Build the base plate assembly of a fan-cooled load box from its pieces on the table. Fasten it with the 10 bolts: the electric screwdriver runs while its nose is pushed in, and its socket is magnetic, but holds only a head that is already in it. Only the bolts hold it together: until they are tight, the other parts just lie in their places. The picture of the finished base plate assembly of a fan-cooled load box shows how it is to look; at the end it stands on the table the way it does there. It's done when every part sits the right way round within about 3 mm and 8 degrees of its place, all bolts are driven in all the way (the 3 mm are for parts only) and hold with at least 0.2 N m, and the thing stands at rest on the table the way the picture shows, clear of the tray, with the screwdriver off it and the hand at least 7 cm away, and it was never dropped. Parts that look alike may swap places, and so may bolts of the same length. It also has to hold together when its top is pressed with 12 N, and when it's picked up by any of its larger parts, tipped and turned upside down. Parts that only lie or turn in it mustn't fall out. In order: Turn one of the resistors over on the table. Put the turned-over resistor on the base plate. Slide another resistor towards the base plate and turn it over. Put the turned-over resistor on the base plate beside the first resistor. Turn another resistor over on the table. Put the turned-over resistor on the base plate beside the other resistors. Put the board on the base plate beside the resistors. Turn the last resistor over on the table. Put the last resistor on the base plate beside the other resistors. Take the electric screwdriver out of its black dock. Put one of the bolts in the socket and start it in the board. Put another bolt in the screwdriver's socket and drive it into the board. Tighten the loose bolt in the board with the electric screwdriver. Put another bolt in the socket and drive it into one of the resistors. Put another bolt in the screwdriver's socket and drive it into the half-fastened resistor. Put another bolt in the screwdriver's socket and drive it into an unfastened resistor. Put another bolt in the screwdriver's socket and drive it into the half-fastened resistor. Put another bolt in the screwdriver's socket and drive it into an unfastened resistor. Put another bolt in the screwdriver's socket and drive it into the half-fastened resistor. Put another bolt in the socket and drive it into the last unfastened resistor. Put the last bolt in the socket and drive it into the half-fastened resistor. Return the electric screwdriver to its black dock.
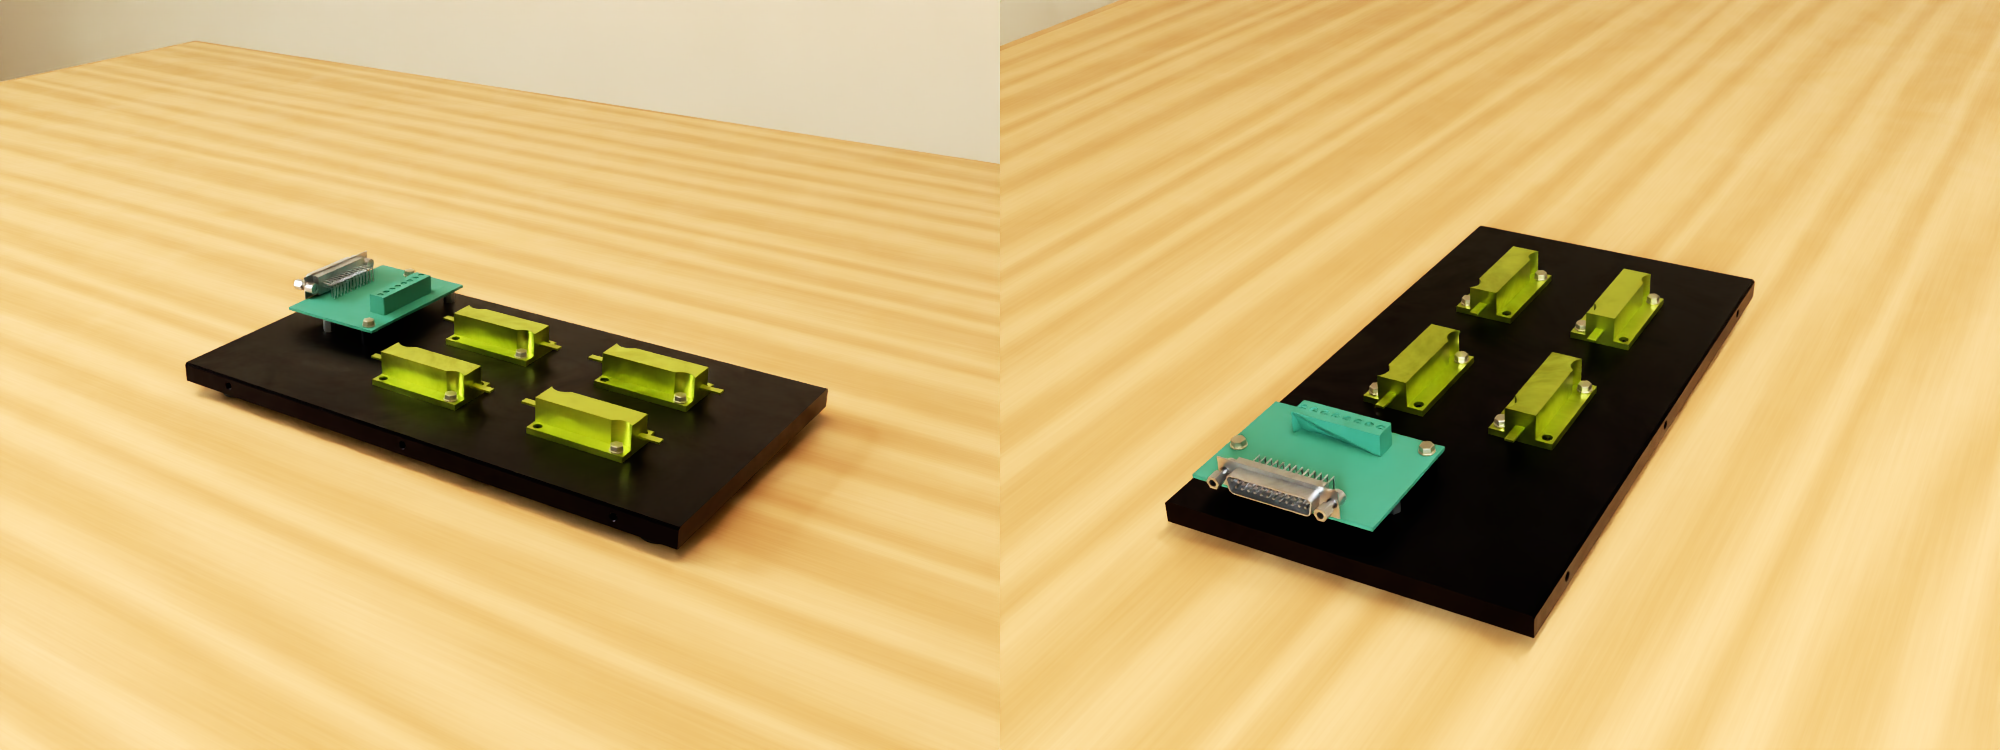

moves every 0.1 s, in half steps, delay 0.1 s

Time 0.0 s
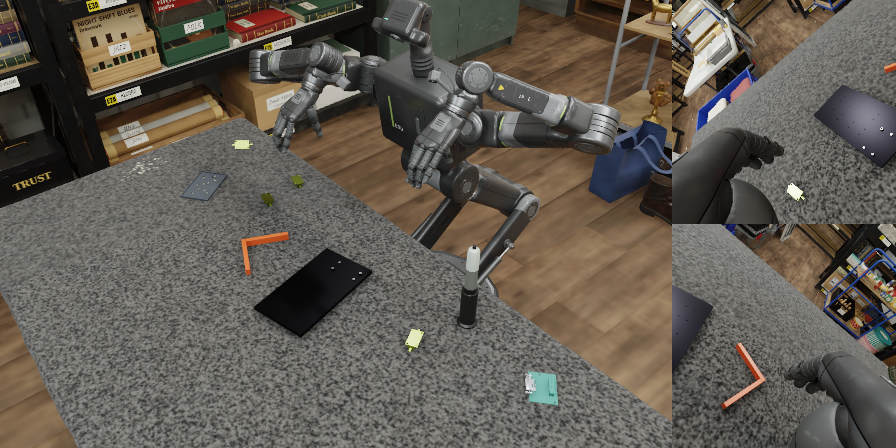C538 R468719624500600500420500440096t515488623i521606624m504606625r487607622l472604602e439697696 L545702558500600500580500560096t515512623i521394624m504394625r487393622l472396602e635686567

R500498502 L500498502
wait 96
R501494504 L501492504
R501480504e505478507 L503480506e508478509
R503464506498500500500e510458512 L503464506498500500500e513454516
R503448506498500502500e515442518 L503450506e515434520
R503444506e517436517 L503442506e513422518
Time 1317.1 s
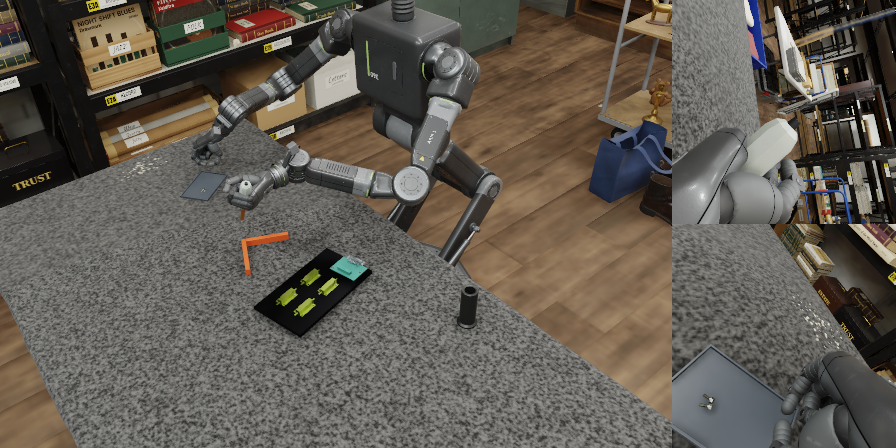C538 R385776689499600494403500524000t518537606i519557607m506544573r490540566l479539559e445740757 L418724581404475490500463593000t534435602i520459564m506461565r490465560l478467558e538741597

R507556519510508498500t502517489i503485490m500500497r500500497l501500497
R505550503t502515491i503487493m500500497r500500497l501501497
R502532500m500500497r500500497l500500498
R502520502t502516490i503486491m500500497r500500497l500500498
R503516506t502517489i503485490m500500497r500500497l500500498
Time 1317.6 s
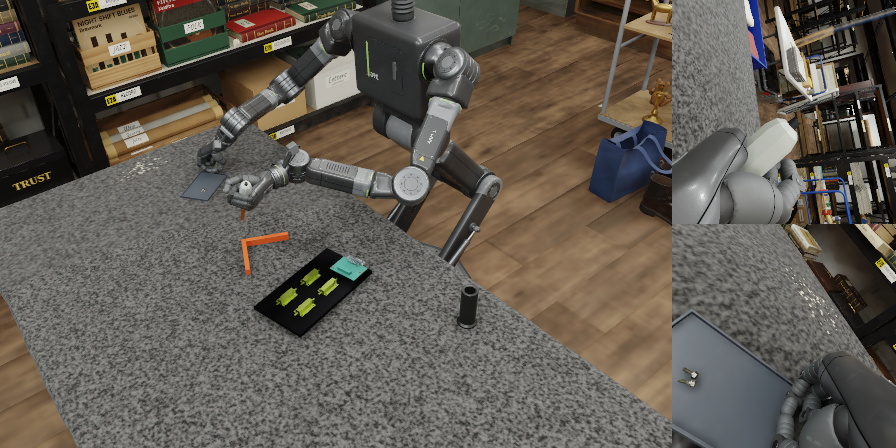C538 R386787693500600501404499530000t518542604i519552605m506544568r490540561l479540555e448742756 L418724581404475490500463593000t534435602i520459564m506461565r490465560l478467558e538741597

R504508510m500500497l500501498
R504500513m500500497r500501497l500501498
R507498519i503484489m500500497l500501498
R508500523t502517488m500501498e500492522
R510500525r499501499l500501499
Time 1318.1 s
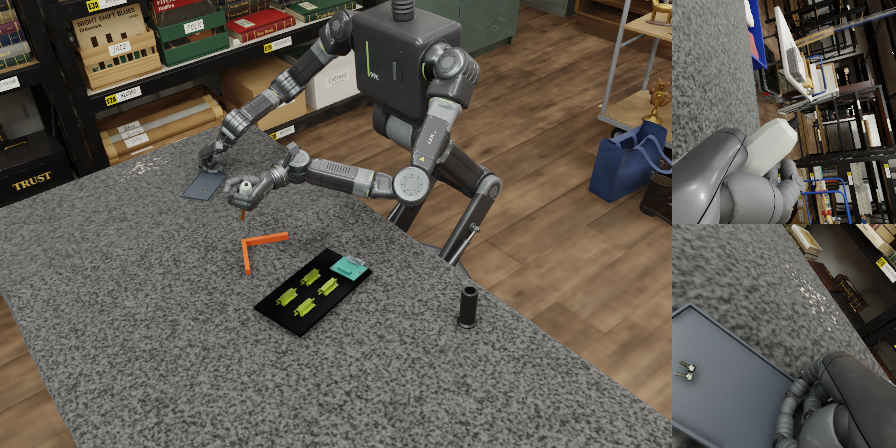C538 R386789695499600500404499529000t519542605i520552606m506544564r490541557l479541552e449742758 L418724580404475490500463593000t534435602i520459564m506461565r490465560l478467558e538741597

R511500527m500501499
R511500527r499502499 Lr499492495
R509500527
R509500527
R509500527 Ll501493492
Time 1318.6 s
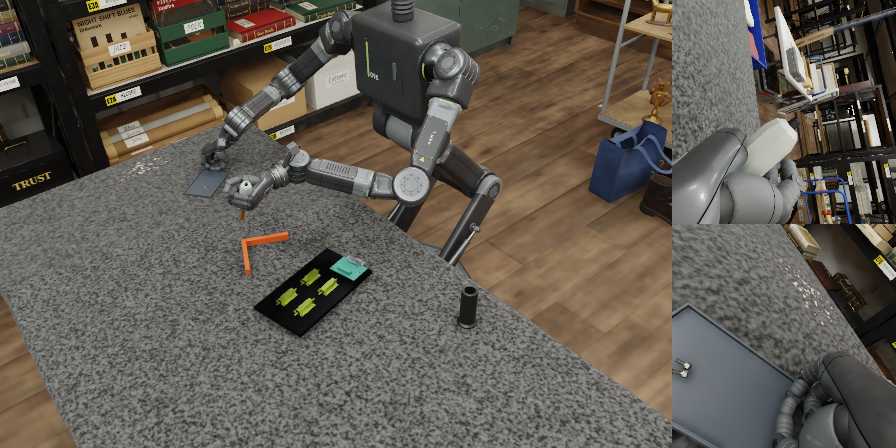C538 R388788699499600500404499529000t519542605i520552606m506545563r490543556l478541551e449741763 L418724581404475490500463593000t534435602i520459564m506461565r490465561l478467558e538741597

R511500527
R510500525
R511498527
R509498527
R509498527t502518488i503484489 Ll500494492
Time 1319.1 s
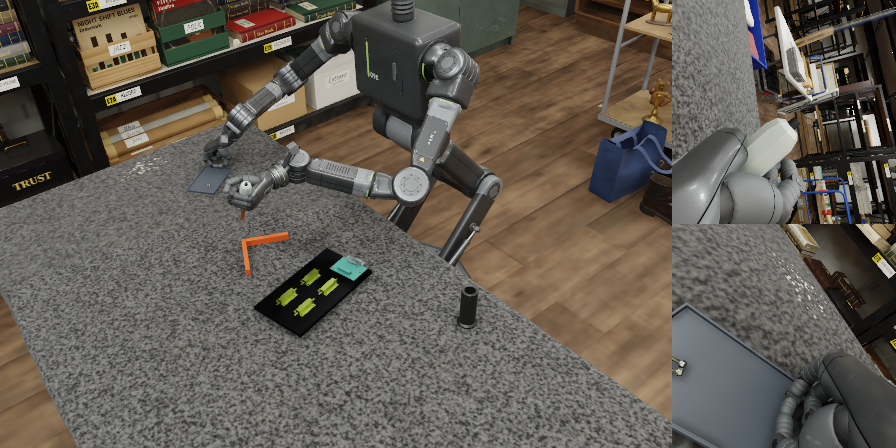C538 R389788704499600500404499529000t519542605i520552606m506545563r490543556l478541551e450740767 L418724581404475490500463593000t534435602i520459564m506461565r490465561l478467558e538741597

R508498525
R508500525
R508500523
R510500521
R508498521
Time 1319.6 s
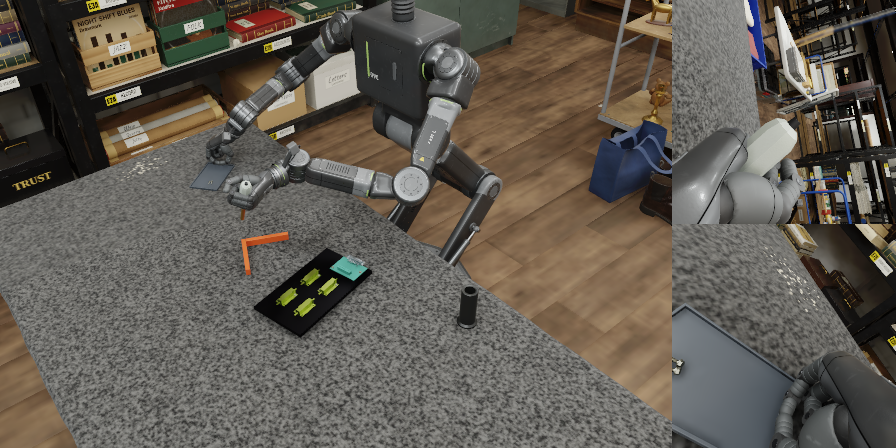C538 R390788708499600500404499529000t519542605i520552606m506545563r490543556l478541551e452738771 L418724581404475490500463593000t534435602i520459564m506461565r490465561l478467558e538741597

R507496519
R505484515t502517488i503484489
R503462506t501510493i502491494m500499504r500498502l500500501
R500446498t500499499i500501500m500500507r500498506l501498506
R499450494t499493501i499507501m500499510l501498505
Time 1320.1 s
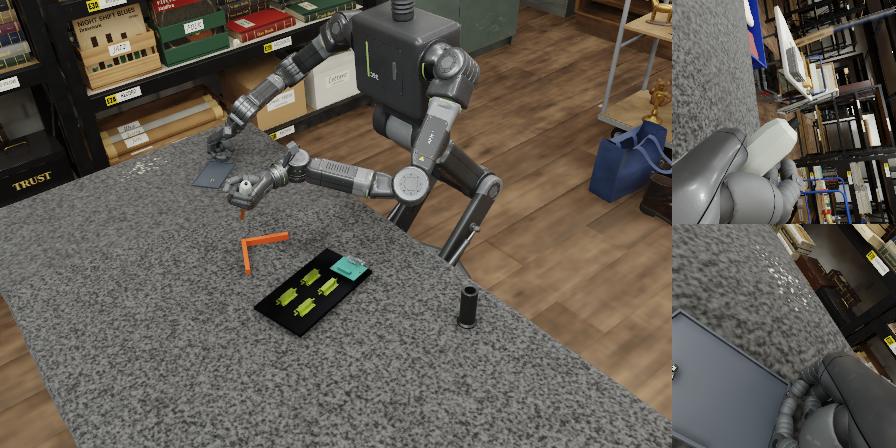C538 R391784711499600501404499530000t518542606i519552606m506544564r490542557l478541552e452736775 L418724581404475490500463593000t534435602i520459564m506461565r490465561l478467558e538741597

R499466496t499493501r500499505l500499503
R502482498l500500502
Rm500500502r500500502 Li500493494
Rr500500502
Rr500500502l500500502 Ll500493492
Rr500500502 Lr499492494
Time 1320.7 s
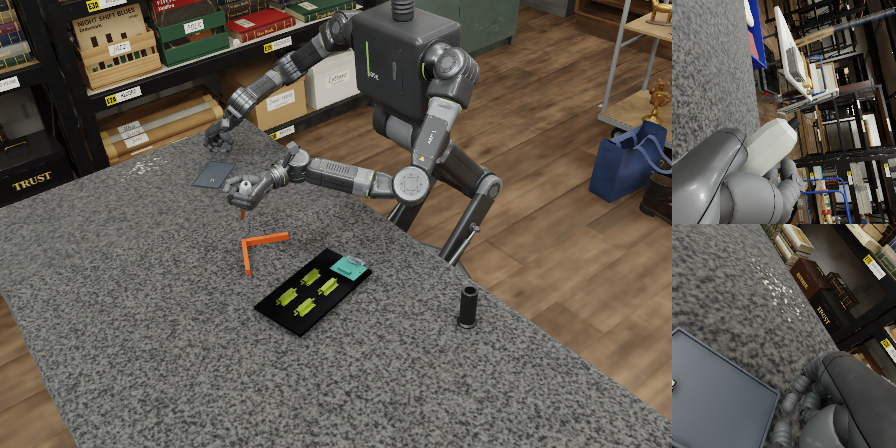C538 R391778710500600501404499529001t517535606i518559608m506544574r490540564l479540557e450734774 L418724581404475490500463593000t534435602i520459564m506461565r490465561l478467558e538741597

Lm499491495
hold
hold
Rl501499501 Li501494493
hold
hold
hold
Lm500492495l499494492
hold
hold
hold
Ll500493492
hold
Lm500492495
Ll500494492
hold
hold
hold
Ll501493492
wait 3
Ll500494491
hold
hold
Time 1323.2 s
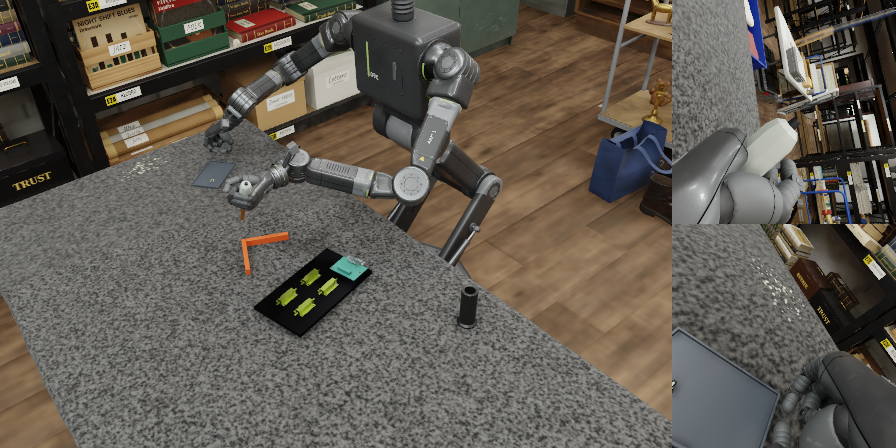C538 R391778710500600501404499529001t517535606i518559608m506544574r490540566l479539560e450734774 L418724581404475490500463593000t534435602i521459564m505461565r490465561l478467558e538741597

hold
Li500493493
hold
hold
hold
hold
Ll500494492
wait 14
Lr499492495
hold
hold
hold
Ll500493492
hold
hold
hold
hold
Li501494493
R501492496
R500484488
R497482468 Lr499492494
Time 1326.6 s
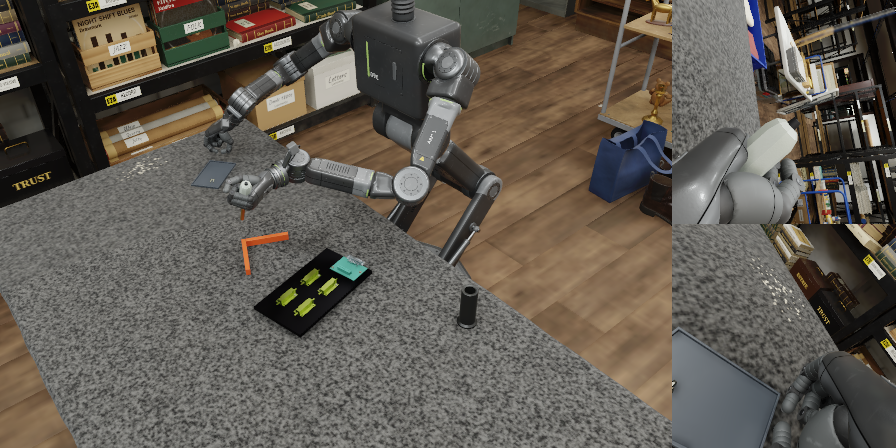C538 R391778710500600501404499530001t517535606i518559608m506544574r490540566l479539560e450734774 L418724581404475490500463593000t534435602i521459564m505461565r490465561l478467558e538741597

R492488439e478516443
R486496415500498500500t500501500i500499500
R482500404t501505498i501496498m500500499r500500499l500501499
R484504417500498500500t501510495i501491496m500500497r500500497l500500498
R491508447t502515491i503486492l500500497
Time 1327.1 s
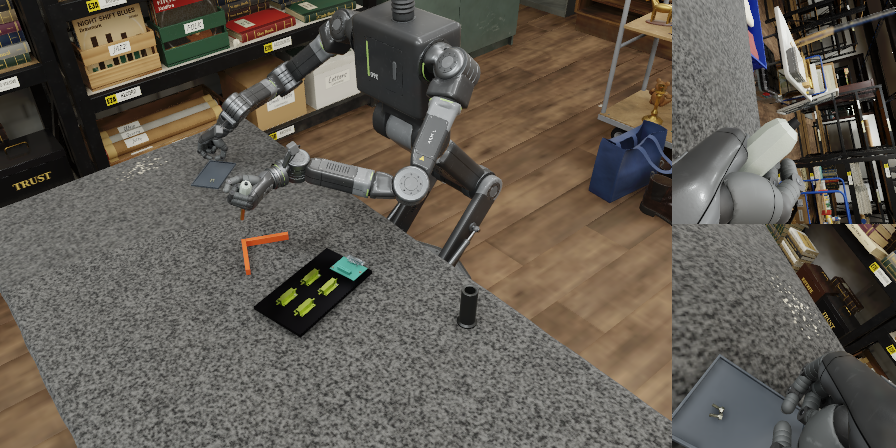C538 R388777694500600501404500529000t518536606i519558607m506544574r490540566l479539560e445739759 L418724581404475490500463593000t534435602i521459564m505461565r490465561l478467558e538741597

R498510478t502517489i503485490m500500497r500500497l501500497 Li500493493
Rt502515491i503487492m500500497r500500497
Rt502516490i503486492m500500497r500500497l501501497
R502498500m500500497r500500497
Rt502517489i503485490m500500497r500501497l500500498
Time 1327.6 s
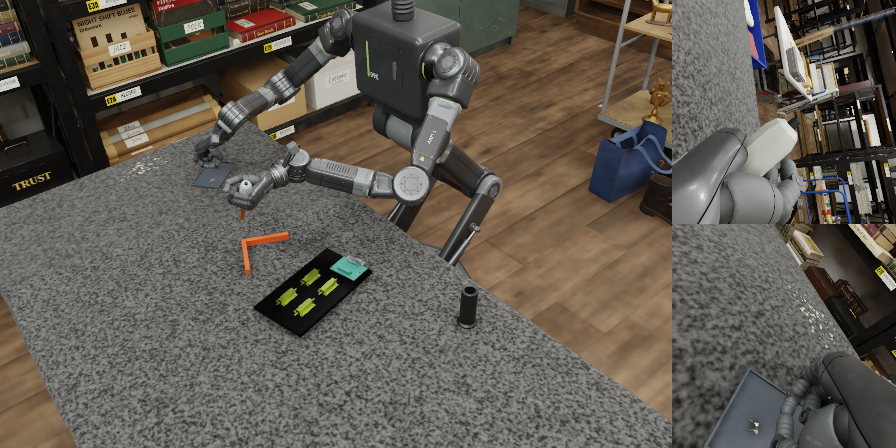C538 R386778687500600500404500528000t518542605i519552606m507544568r490540561l479540555e444740752 L418724581404475490500463593000t534435602i520459564m505461565r490465561l478467558e538741597

Ri504484489m500500497r500501497l500500498
Rt503518488m500500497l500500498
Rm500500497r500501498l500501498
Rm500501498
Rr500501499l500501499 Lm500492494
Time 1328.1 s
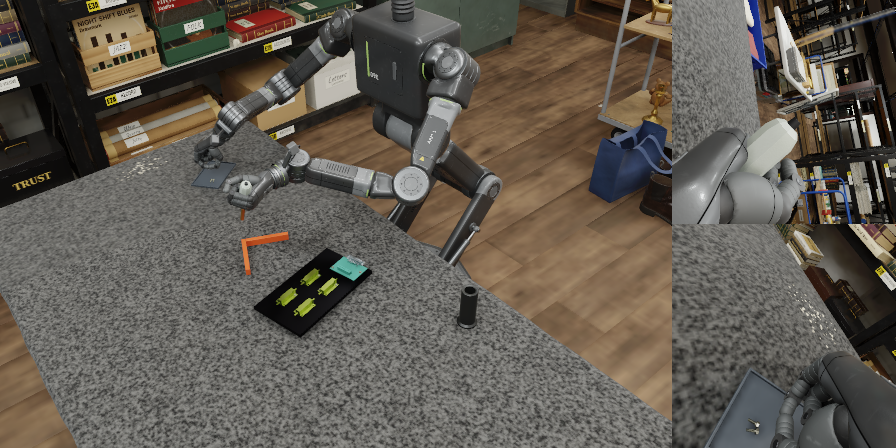C538 R386779687500600500404500528000t518542605i519552606m507544564r490542557l479540552e444740751 L418724581404475490500463593000t534435602i520459564m505461565r490465561l478467558e538741597

Rt503518487i504483488m500501499r500501499l500501499
hold
hold
hold
hold
hold
Lm499492495
hold
hold
hold
hold
hold
hold
hold
Lm500491495
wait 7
Ll500494491
hold
hold
Li500493494
hold
hold
hold
hold
hold
Lm500492495l501493492
Li501494493
hold
hold
hold
Lr498492495
Ll500494492
hold
hold
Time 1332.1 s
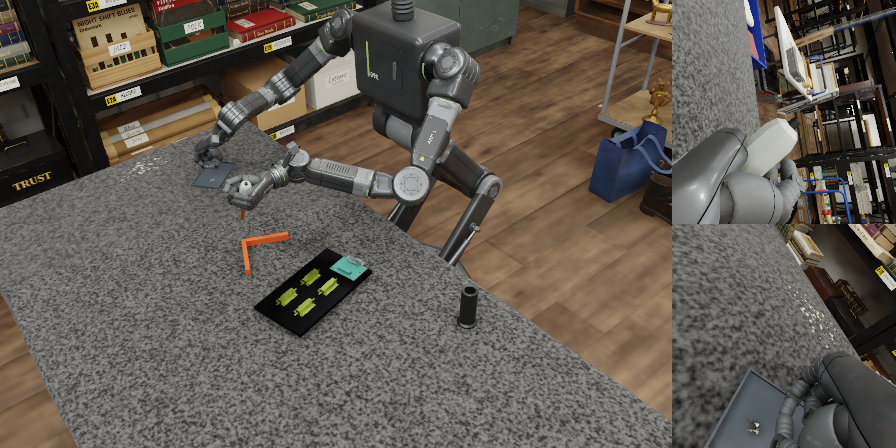C538 R386779687500600500404500528000t518542606i519552607m507545563r490543556l478541551e444740752 L418724581404475490500463593000t534435602i521459564m506461565r490465560l478467558e538741597

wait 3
Lr499492494
hold
hold
R502500498
R501508494 Lr499492495
R500518488 Ll500494492
R499530480
R498536476
R499532482 Lr500492494
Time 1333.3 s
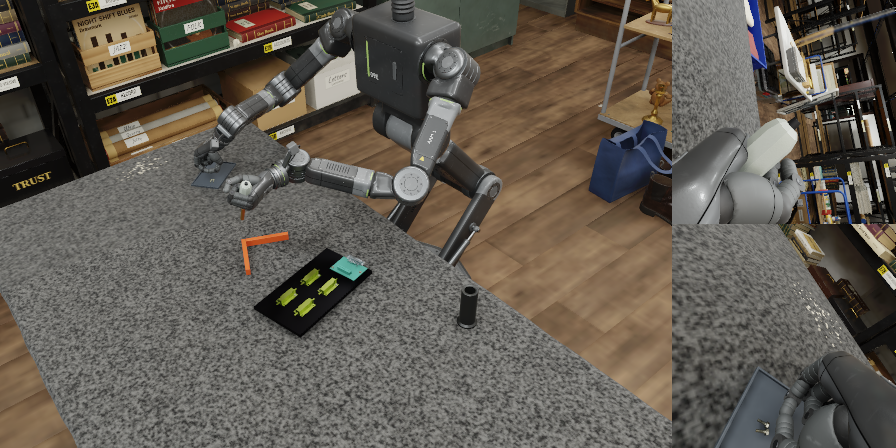C538 R386782685500600501404500528000t518542606i519552607m507545563r490543556l478541551e445742749 L418724581404475490500463593000t534435602i521459564m506461565r490465561l478467558e538741597

R501522494
R502514500 Li500493493
R505508505
R506502513
R508502521
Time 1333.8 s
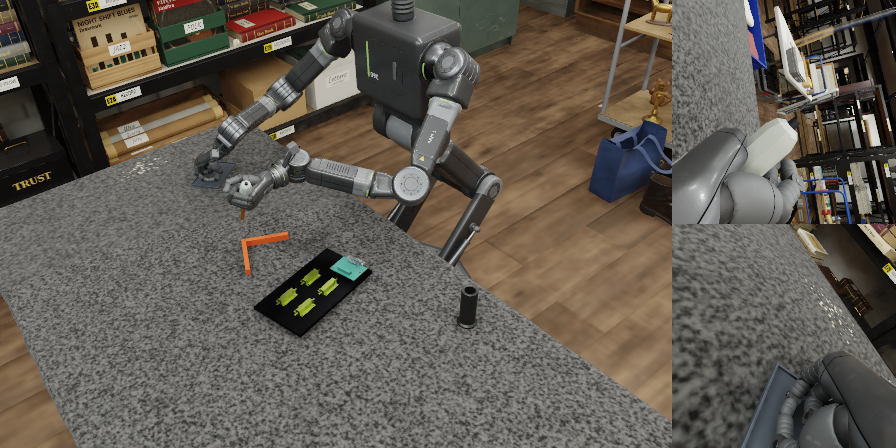C538 R385788683500600500404499528000t518542606i519552607m507545563r490543556l478541551e446743747 L418724581404475490500463593000t534435602i520459564m506461565r491465560l478467558e538741597

R508502525
R510502525 Lr498492495
R510502523
R507500519
R504494512e496492515
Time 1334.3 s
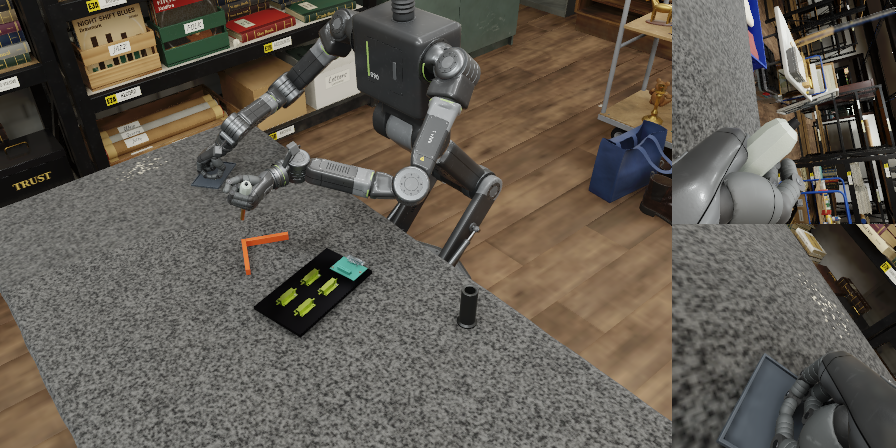C538 R387788688499600500404499528000t518542605i519552607m507545563r490543556l478541551e447743752 L418724581404475490500463593000t534435602i520459564m506461565r490465561l478467558e538741597

R503484508502500500500
R503468506506500499500
R506456509513500496500t503517488i504485489m500500501 Ll500493492
R509450517523500492500t501510494i502492495m500499505r500499503l501499502
R512456520527500491500t500498499i500502500m500498509r500499504l501499505
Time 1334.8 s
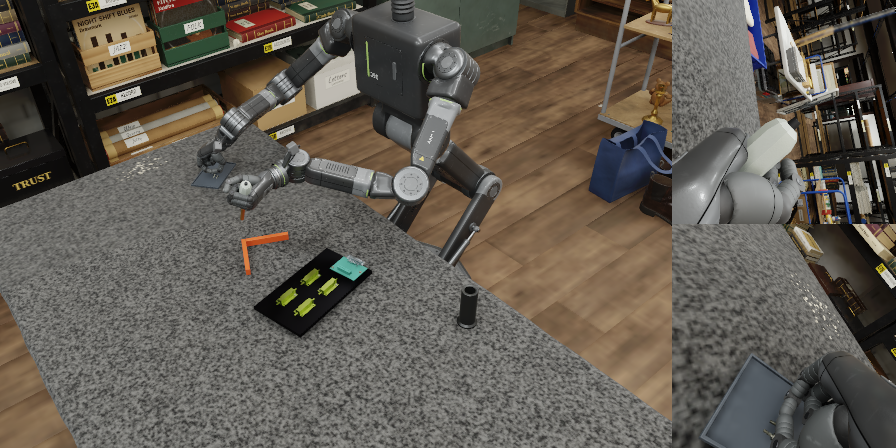C538 R387783690501600505404499528000t518542606i519552607m507545563r490543556l478541551e445741753 L418724581404475490500463593000t534435602i520459564m506461565r490465561l478467558e538741597

R509470519521500494500t500493501i499507501m500499506r500498508l501498508
R506482513513500496500
Ri499505501m500500502
R502494502504500499500r500500502
Rr500500502l500500501
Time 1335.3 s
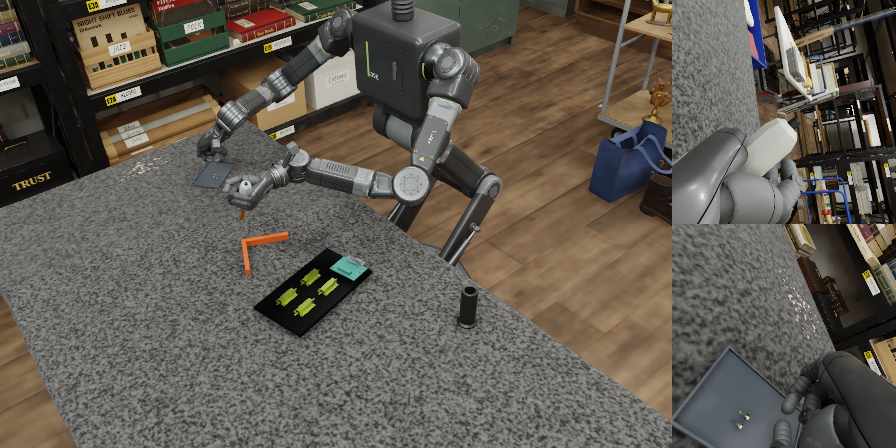C538 R389777695506598520404500528000t518536606i518558608m507543570r490540564l479539559e442738751 L418724581404475490500463593000t534435602i520459564m506461565r490465561l478467558e538741597

R502498500500500500500m499500502
R502498500m499500502
Lr500492494
Rm500501501
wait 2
Rm500500501
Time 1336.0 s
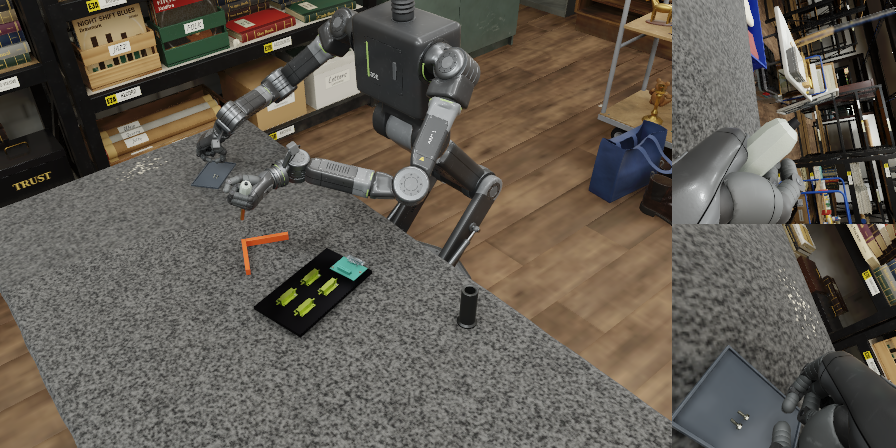C538 R389777695506598520404500528001t518535607i518559608m506543574r490540566l479539560e442738750 L418724581404475490500463593000t534435602i520459564m505461565r490465560l478467558e538741597

hold
Lr499492494
hold
Lr498492494
hold
hold
hold
Lm499491495
hold
hold
hold
hold
hold
hold
hold
Lm500492495
hold
Ll500494491
hold
Lr500492494
Li501493494
hold
hold
hold
hold
Ll501493492
Lr498492495
hold
hold
Li500494493l500494492
hold
hold
hold
Lm500492495
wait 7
Lr500492494
hold
Ll500494492
hold
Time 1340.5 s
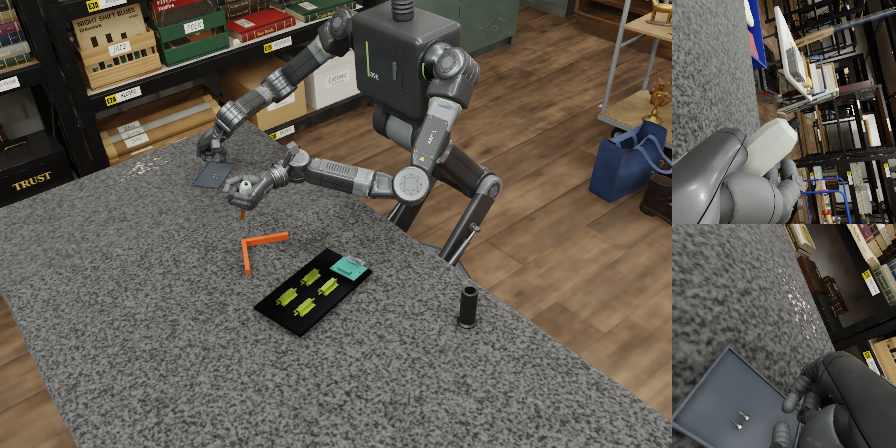C538 R389777695506598520404500528001t518535607i518559608m506543574r490540566l479539560e442738750 L418724581404475490500463593000t534435602i520459564m506461565r490465561l478467558e538741597

hold
hold
hold
Lr498492494
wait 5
Lr499492495
hold
hold
hold
R502498500500498500500
R502498500500492500500
R502498500498484500500
R500496498496476501500
R498496498494470501500 Ll500493492
R496496499494464501500
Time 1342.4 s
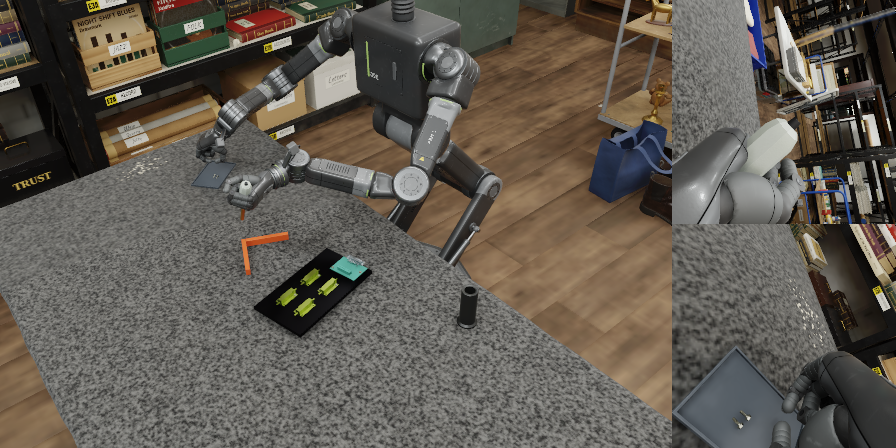C538 R388777694503598519401500516001t518535607i518559608m506543574r490540566l479539560e442737754 L418724581404475490500463593000t534435602i520459564m506461565r490465561l478467558e538741597

R496496499494462501500
R495494497494462501500
R497494496494462501500
R497494496494462499500e499472541
R496494499494460499500
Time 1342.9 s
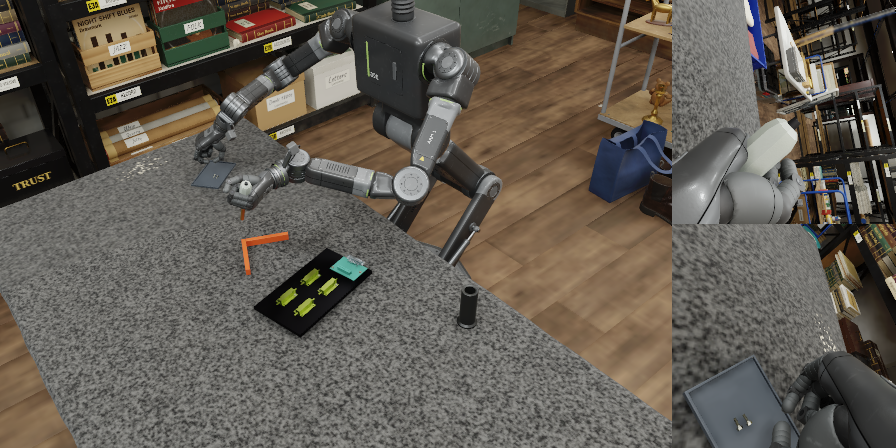C538 R386777693497599515402500483001t518535607i518559608m506543574r490540566l479539560e443733763 L418724581404475490500463593000t534435602i520459564m506461565r490465561l478467558e538741597

R496496499494462499500
R498498498494462499500
R498498498495462497500i500499500
R496498499495462497500t500501499i500498499 Lr500492494
R495496497495460497500t500504498i501496498m500500498r500500498l500500498
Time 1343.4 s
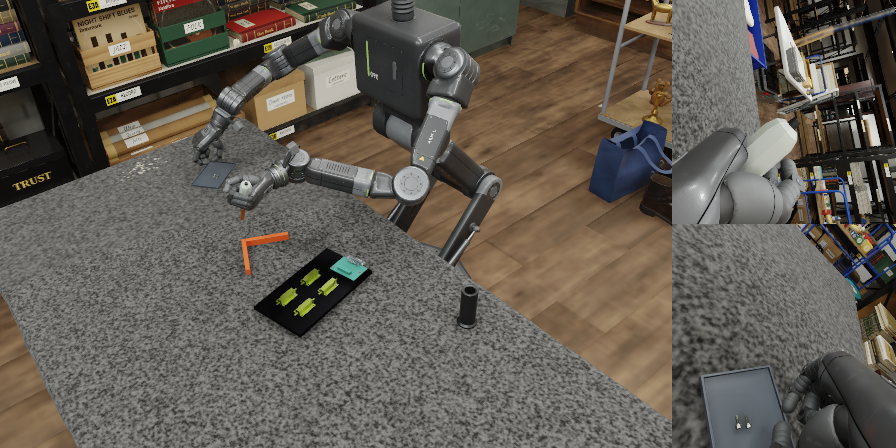C538 R385777693495599509413501451001t518535607i518559608m506543574r490540566l479539560e442727772 L418724581404475490500463593000t534435602i520459564m506461565r490465561l478467558e538741597

R497496496495462497500t500507496i501493496m500500497r500500497l500500497
R495496497495462497500t501509496i502492496m500500497
R495496497495462497500m500500497r500500497l501500497 Lr499492494
R495498497495462497500t501505498i501496499m500500497r500500497
R496498499495462497500t500505498i500496499m500500497l501501498
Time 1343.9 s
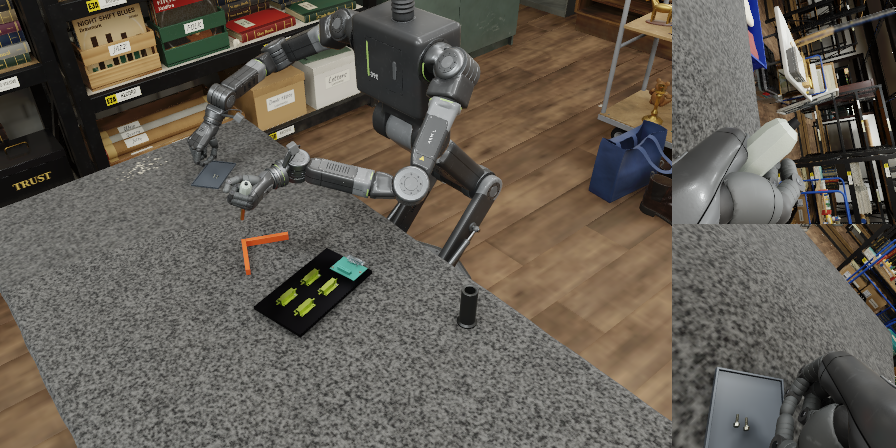C538 R383777692496600504435501424000t518541604i520553605m506543570r490540562l479539556e441722775 L418724581404475490500463593000t534435602i520459564m506461565r491465560l478467558e538741597

R496496499495460497500t500505498i500495499m500500497r500500497l500500498 Lr498492494
R495494497495462497500t501511494i501490495m500500497l500500498
R497496496497466496500t502517490i503485491m500500497r500501497l500500498
R500502498497476496500t503518489i503485490m500500497l500501498
R502510500498486498500t503518488i503484489m500501498r500501498
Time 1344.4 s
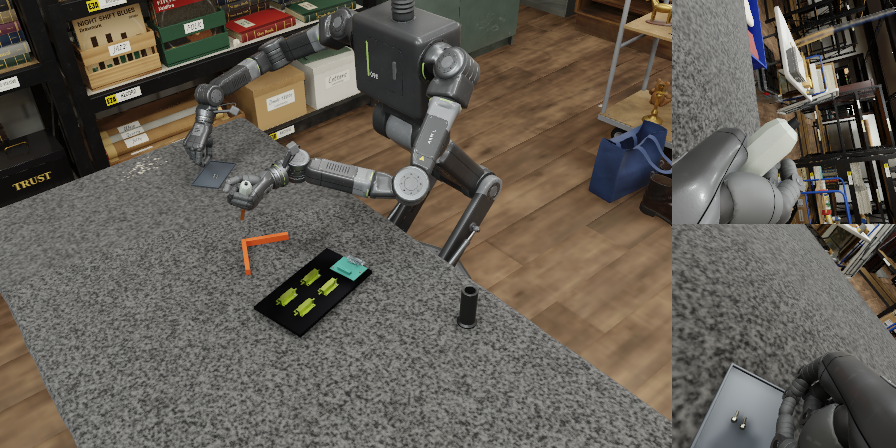C538 R382777691499600500462500408000t518542605i520552606m506543566r490541558l479540553e439720773 L418724581404475490500463593000t534435602i520459564m506461565r490465560l478467558e538741597

R502510500i503483488m500501498r499501498l500501499
Rl500501499
Rm500501499r499501499 Lm499492495
Rt503518487r500501499l500501499
Rr500502499
hold
hold
hold
Lm500492495
hold
Lr500492494
hold
hold
hold
Lr499492495
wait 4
Lr498492494l500494491
Lm500492495
hold
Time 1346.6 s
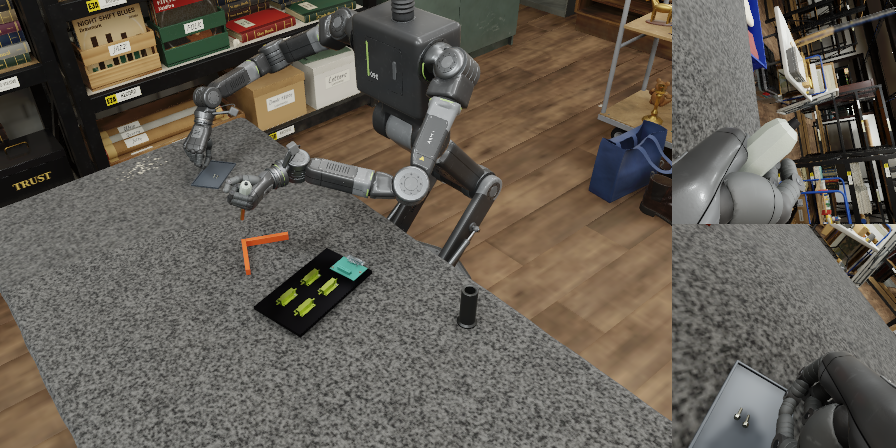C538 R382778691500600499465499406000t517542606i520552607m506545563r490543556l478542551e439721772 L418724581404475490500463593000t534435602i520459564m505461565r491465561l478467558e538741597

hold
hold
hold
hold
hold
Ll501493492
hold
Lr499492495
hold
hold
hold
hold
Ll500494492
hold
hold
Lr500492494
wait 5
Lr498492494
hold
R504500499
R508508497 Li501493494
R513518496502500500500
R519532495 Lr499492495
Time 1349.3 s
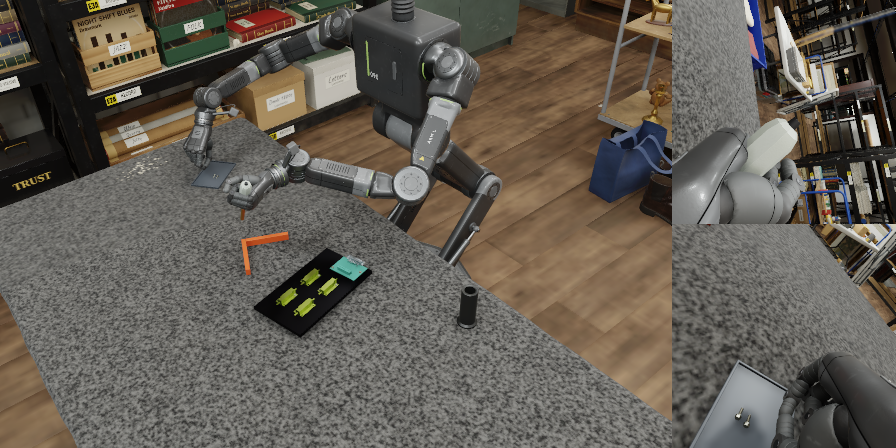C538 R382779691500600499465499406000t517542606i520552607m506545563r490543556l478542551e439722772 L418724581404475490500463593000t534435602i520459564m506461565r490465560l478467558e538741597

R521538494
R519534495
R512524498
R508516499
R506510501 Ll500494492
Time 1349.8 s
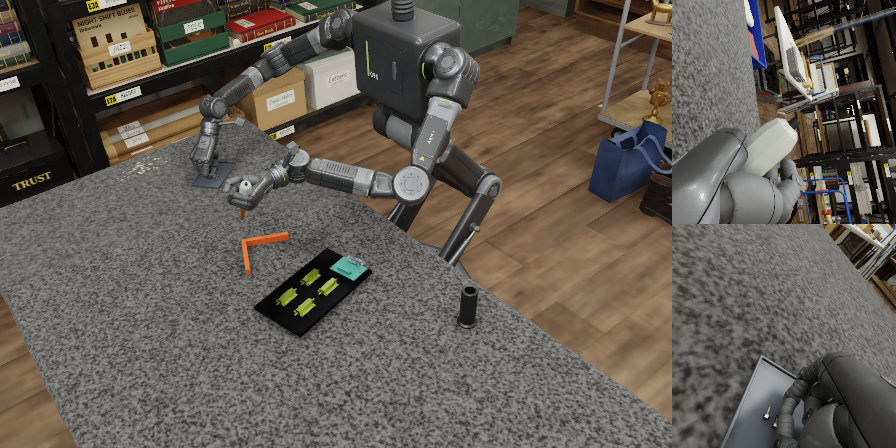C538 R386787690500600500465500406000t517542605i520552607m506545563r490543556l478542551e441725771 L418724581404475490500463593000t534435602i521459564m506461565r490465561l478467558e538741597

hold
R508510501502504500500
R510510500502516500500
R514510502502528500500
R512508502502536500500 Li500494493r499492494
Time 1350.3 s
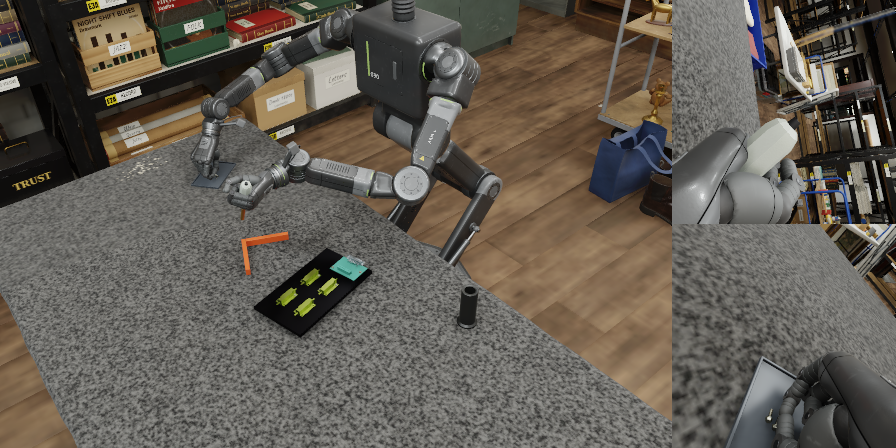C538 R387788689500600500461500408000t517542605i520552607m506545563r490543556l478542551e441725772 L418724581404475490500463593000t534435602i521459564m506461565r490465561l478467558e538741597

R510500498500538500500
R512500500500538500500
R512500500500538500500
R510500500500538500500e508514499
R508500499502538500500
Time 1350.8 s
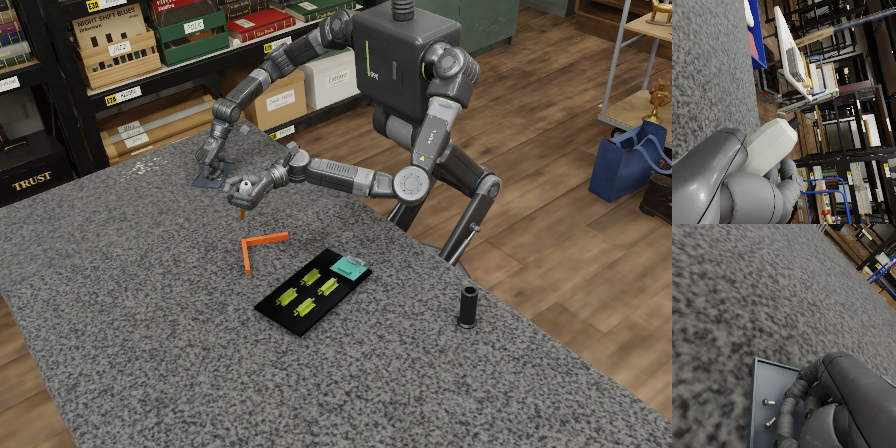C538 R389789690500600500434500425000t517542605i520552607m506545563r490543556l478542551e444727774 L418724581404475490500463593000t534435602i521459564m506461565r490465560l478467558e538741597

R508500499502538500500
R510500496500538500500
R510500496500538500500
R510500496500538500500
R509498494502538500500
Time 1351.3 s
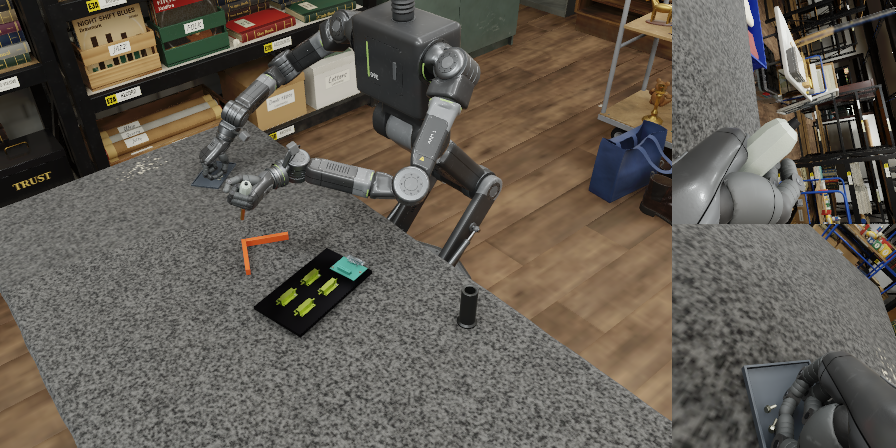C538 R390789689500600500413500451000t517542605i520552607m506545563r490543556l478542551e447733771 L418724581404475490500463593000t534435602i521459564m506461565r490465560l478467558e538741597

R509496494502534500500
R506492497502520502500
R502486500
R500476500500498500500
R500470498498490498500
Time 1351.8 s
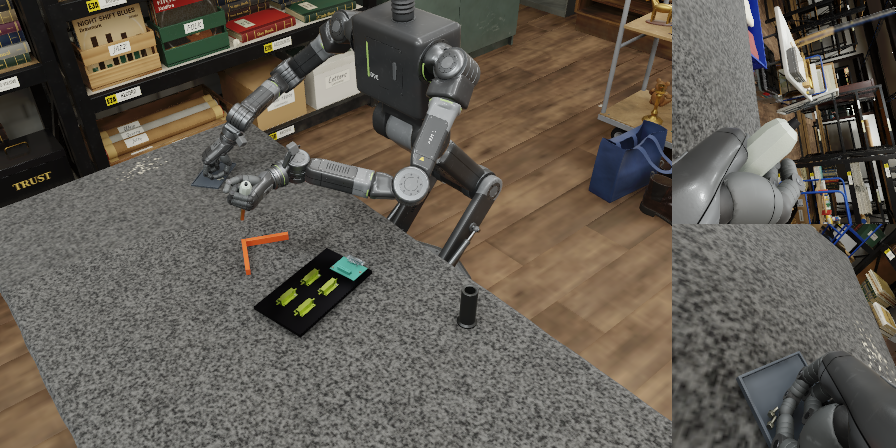C538 R391788688500600501404500471000t517542605i520552607m506545563r490543556l478542551e448737767 L418724581404475490500463593000t534435602i521459564m506461565r490465560l478467558e538741597

R500476498496478499500 Ll500493492
R500484498495468497500
R498490498493462495500
R496490499493462495500t503516489i503485490m500501499r500500499l500500499
R496490499493462497500t503517488i503484489m500500499
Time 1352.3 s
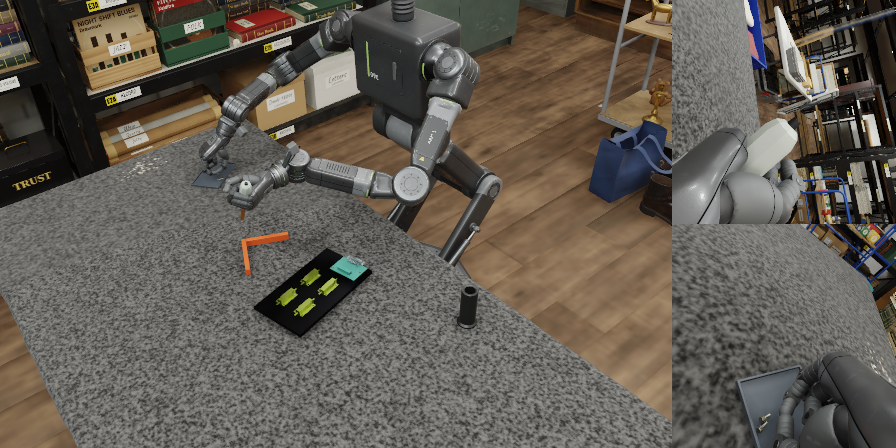C538 R391784688503600498412501452000t517542605i520552607m506545563r490543556l478542551e446732771 L418724581404475490500463593000t534435602i520459564m506461565r490465560l478467558e538741597

R497490496493462497500r499500500l500501500
R497490496493462495500t502511493i502490494m500499503r500498502l501499503
R499492496495462495500t501501498i500499499m500500507r500499505l501498507
R498492498495462495500t500496501i499505501m500499508r501498509l501497508
R498490498495462495500t500495501
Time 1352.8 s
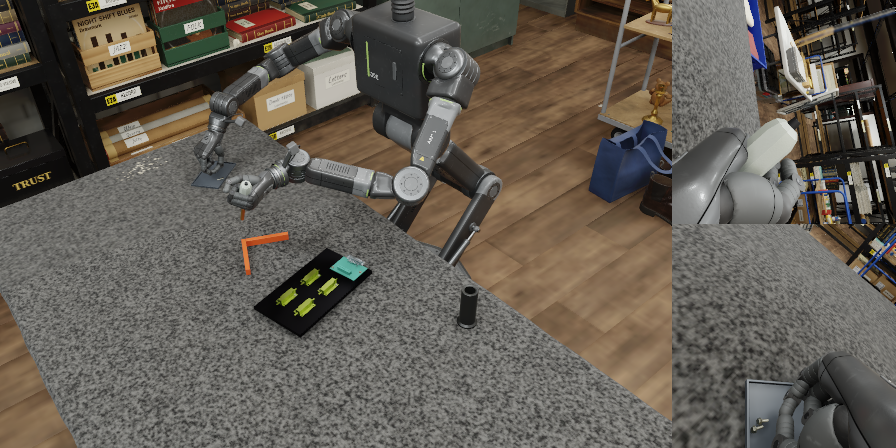C538 R389782687508599494433502426000t517542606i519552607m506545565r490542557l479541553e443726773 L418724581404475490500463593000t534435602i520459564m506461565r490465560l478467558e538741597

R497490496495462495500t500496501m500500503r500499505l500499504
R499490494495462495500t500497500i499503500m500500502
R497492494495462495500i500502500m500500502r500500502
R495492495497464494500t500498500i500502500m500500502r500500501
R497492496497466494500m500500502
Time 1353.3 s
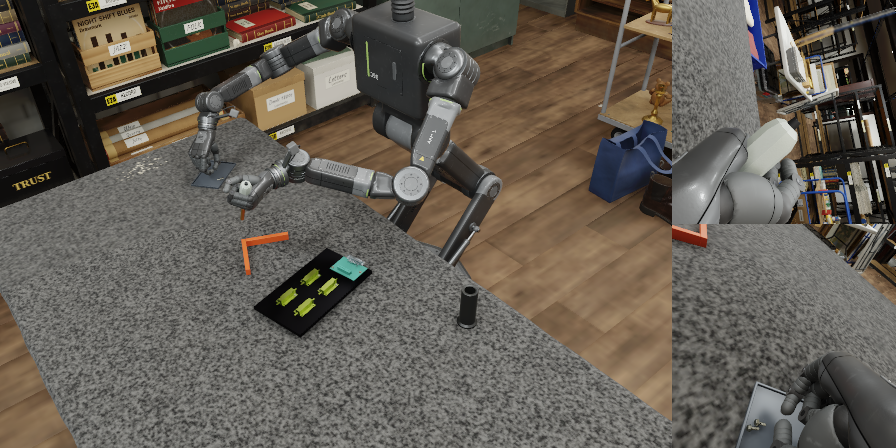C538 R388780686515599494461501408000t517537606i518558608m506544572r490540565l479539560e440725769 L418724581404475490500463593000t534435602i520459564m506461565r490465560l478467558e538741597

R500492498497470494500i500501500 Lr499492495
R500494498497478496500
R502494498498486498500m500499501
hold
hold
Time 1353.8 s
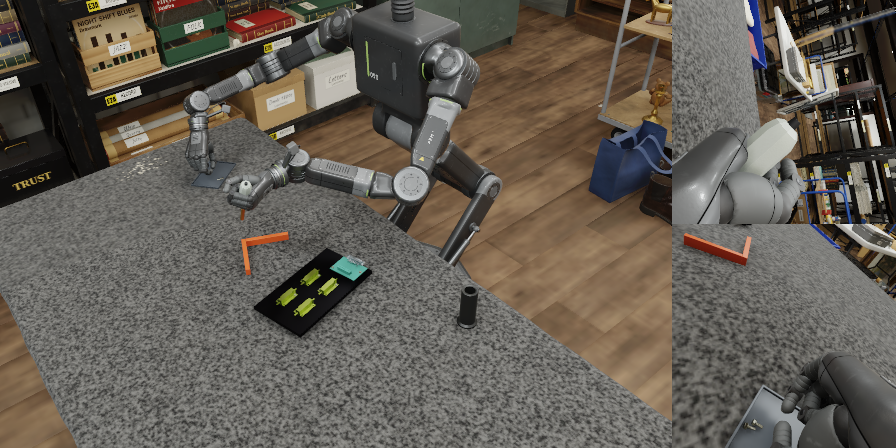C538 R388779685520598496483499402001t517535606i519559608m506544574r490541566l479539560e437726762 L418724581404475490500463593000t534435602i520459564m506461565r490465561l478467558e538741597

hold
hold
hold
Lr499492494
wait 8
Li500493494
hold
hold
hold
hold
hold
Lm499492495
hold
Li500494493
hold
hold
hold
hold
hold
hold
Li501494493
Lm500492495
hold
hold
hold
hold
hold
Ll500494491
hold
hold
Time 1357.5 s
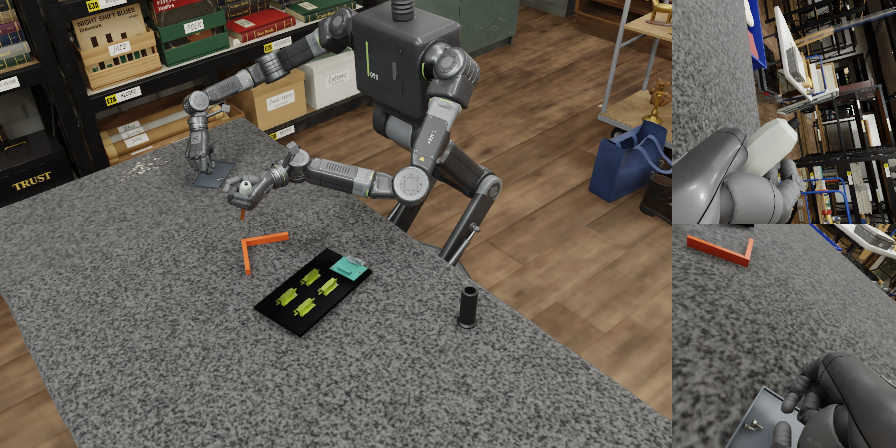C538 R388779685520598496483499401001t517535606i519559608m506543574r490541566l479539560e437726762 L418724581404475490500463593000t534435602i521459564m505461565r490465561l478467558e538741597

hold
hold
Lm500492495
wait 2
Ll501493492
hold
Rt500501500i500499500
R504496501503500506500t500502499i500498499m500500499l500500499
R508494501504502512500t501505498i501495498m500500497r500500497l500500498
R512492498503502520500t501510495i501491495l501500497
R516492497504502524500t502512493i502489494m500500497r500500497e508486533 Li500493494l500494492
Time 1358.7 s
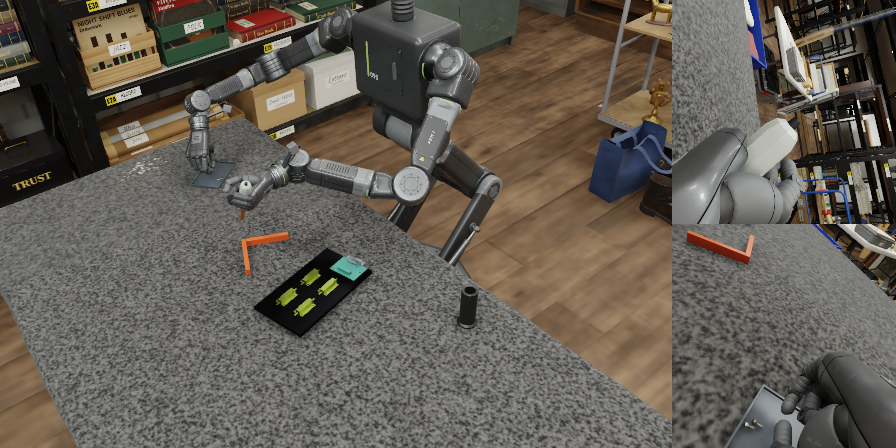C538 R388779686517599497483500402000t517537606i519557607m507543573r490541565l479539559e437726763 L418724581404475490500463593000t534435602i521459564m505461565r490465560l478467558e538741597

R514492498504502524500t501513493i502489494m500500497r500500497l501501497
R512492498503502518500t502515491i503487492m500500497r500500497
R508494499502500510500t502516490i503486491m500500497r500500497l500500498
R504496499501500504500t503517489i503485490m500500497r500500497l500500498
Rm500500497l500500498
